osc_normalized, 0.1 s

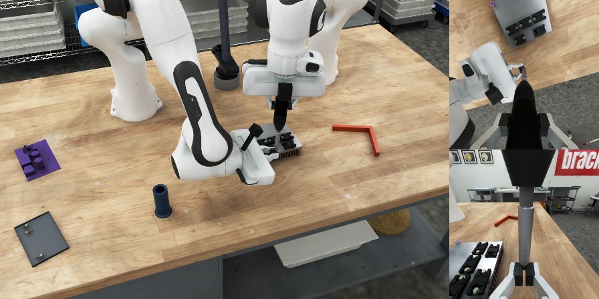R 527 -34 109, 0 100 -10, 100 0 0, 3. L 531 -26 279, 6 -1 -100, 34 94 1, 34. Camera 1307 -427 917, -70 22 -68, 30 95 0

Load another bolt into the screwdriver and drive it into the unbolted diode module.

[0.000, 0.000, 0.000, 0.000, 0.000, 0.000, 0.59, 0.000, 0.000, 0.000, 0.000, 0.000, 0.000, 1.00]
